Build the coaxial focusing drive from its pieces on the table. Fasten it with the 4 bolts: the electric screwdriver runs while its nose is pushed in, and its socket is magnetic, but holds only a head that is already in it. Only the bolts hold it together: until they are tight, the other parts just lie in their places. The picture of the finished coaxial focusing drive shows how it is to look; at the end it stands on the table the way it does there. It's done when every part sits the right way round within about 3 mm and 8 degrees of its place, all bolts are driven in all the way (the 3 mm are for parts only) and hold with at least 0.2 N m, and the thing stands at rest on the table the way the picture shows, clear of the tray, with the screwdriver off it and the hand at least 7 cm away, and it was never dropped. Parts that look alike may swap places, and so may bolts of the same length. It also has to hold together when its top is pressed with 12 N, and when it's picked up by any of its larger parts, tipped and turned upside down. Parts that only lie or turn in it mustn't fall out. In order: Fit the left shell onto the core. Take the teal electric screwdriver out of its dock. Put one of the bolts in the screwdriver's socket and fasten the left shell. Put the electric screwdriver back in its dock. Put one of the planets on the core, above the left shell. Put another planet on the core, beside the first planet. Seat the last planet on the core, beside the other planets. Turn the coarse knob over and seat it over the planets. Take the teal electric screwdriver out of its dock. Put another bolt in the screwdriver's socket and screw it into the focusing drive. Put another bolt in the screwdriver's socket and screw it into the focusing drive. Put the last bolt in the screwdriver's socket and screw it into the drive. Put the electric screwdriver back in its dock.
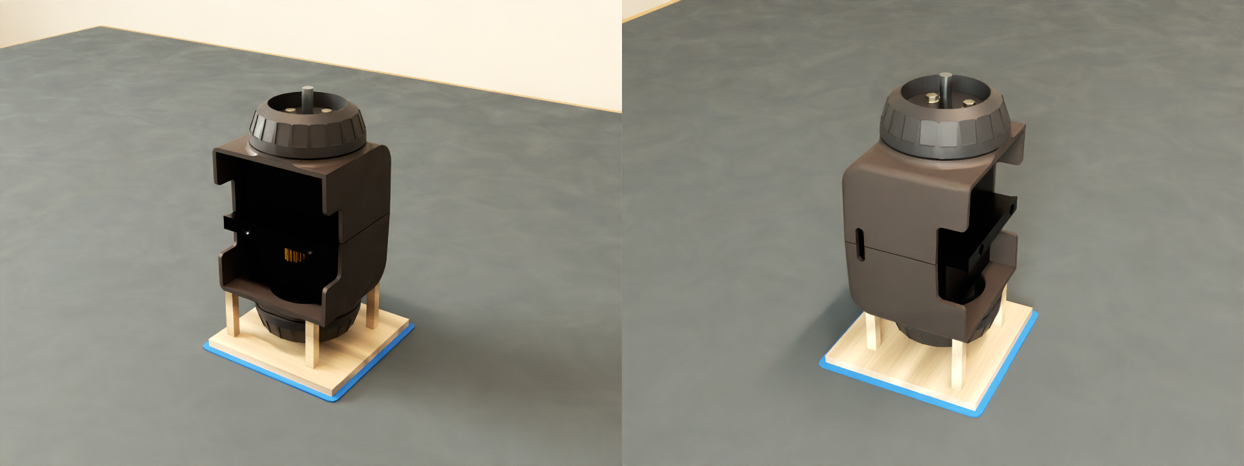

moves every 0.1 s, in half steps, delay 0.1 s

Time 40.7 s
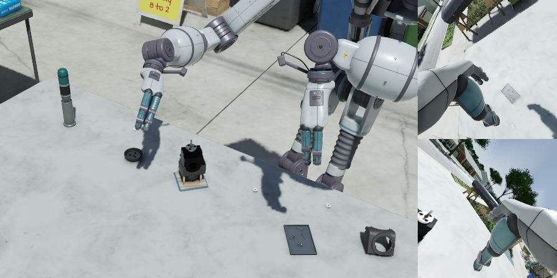C536 R462721570474584452508452412119t521486652i530630654m506630654e523713715 L580694515522596518511479597103t521504653i533381654m509381654e682647505

L546500472506462484500e506454495
L548500471503462483500e509448496
L551500472503462483500e511440495
L552500474504462485500e511436495
L552500474506462484500e514440498
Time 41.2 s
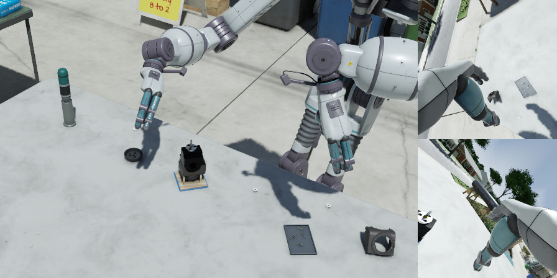C536 R462721570474584452508452413119t521486652i530630654m506630654e523713715 L592693508526592530475476594103t521504653i533381654m509381654e685634504

L554498473506462484500e513444500
L554498473504464485500e514448502
L554504475504464485500e512454501
L550506475506464484500e508460503
L548508475506462484500e504466503
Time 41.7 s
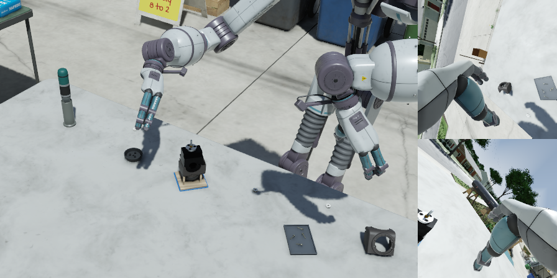C536 R462721570474584452508452412119t521486652i530630654m506630654e523713715 L606694503526587543443478579103t521504653i533381654m509381654e689620504

L544512475504462485500e501472502
L544532477504464485500e498478501
L548554475504468485500e498490501
L550574475503470488500
L545592479503472488500
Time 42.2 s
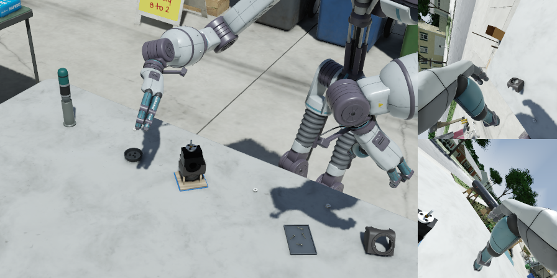C536 R462720570473584452508452413119t521486652i530630654m506630654e523713715 L617700497520582554418483555103t521504653i533381654m509381654e690614504

L540598481504474489500e487534495
L532596478502474490500
L536600477502474490500
L540602481502474490500
L545602483502472490500
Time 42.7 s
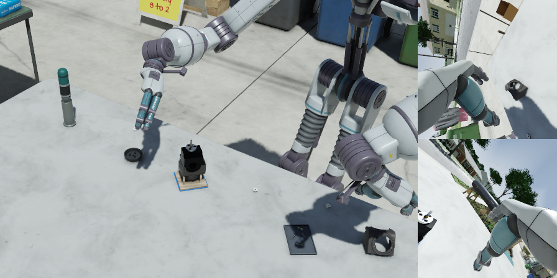C536 R462721570474584452508452412119t521486652i530630654m506630654e523713715 L627724492514578561406491534103t521504653i533381654m509381654e686623503

L543600484502472490500
L539600489502474490500
L531598496500478491500
L522584505499484494500
L511556515
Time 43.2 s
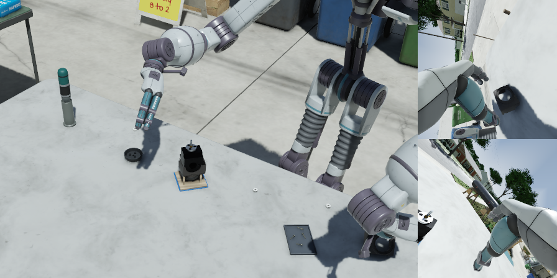C536 R462721570474584452508452412119t521486652i530630654m506630654e523713715 L637749489506575566401499511103t521504653i533381654m509381654e681637504

L504528518
L499510512498500501500
hold
hold
hold
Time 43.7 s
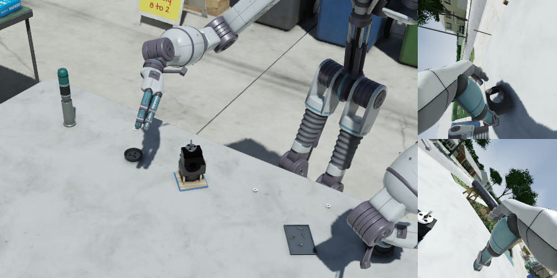C536 R462721570474584452508452412119t521486652i530630654m506630654e523713715 L638757492505575566400500507103t521504653i533381654m509381654e680641504

hold
hold
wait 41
L501502502
L499518512500502500500
L499534522e487512500
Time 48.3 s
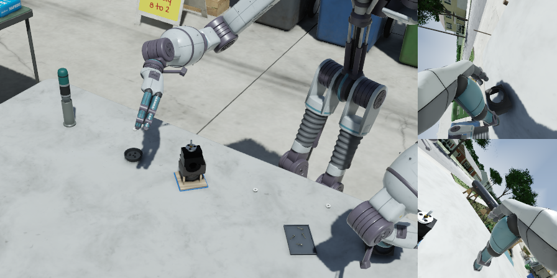C536 R462721570474584452508452412119t521486652i530630654m506630654e523713715 L638757492505575566400500507103t521504653i533381654m509381654e680641504

L498538525503502501500
L499528521501502502500
L500522520
L502520519
L501514513
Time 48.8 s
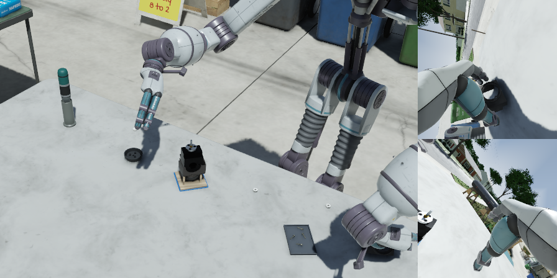C536 R462721570474584452508452412119t521486652i530630654m506630654e523713715 L638765497506574566400499509103t521504653i533381654m509381654e678644504

hold
hold
L500500500t500498500i500503500m500502500
Lt500494500i500506500m500505500
Lt500491500i500509500m500509500
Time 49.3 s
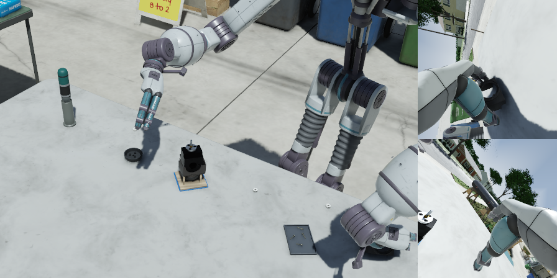C536 R462721570474584452508452412119t521486652i530630654m506630654e523713715 L638767499506575566400499509100t522502653i533382654m509382654e678645504

Lt500490500i500510500m500510500
Lt500489500i500511500m500511500
Lt500489500i500511500m500511500
Lt500489500i500511500m500511500
Lt500499500i500501500m501500500
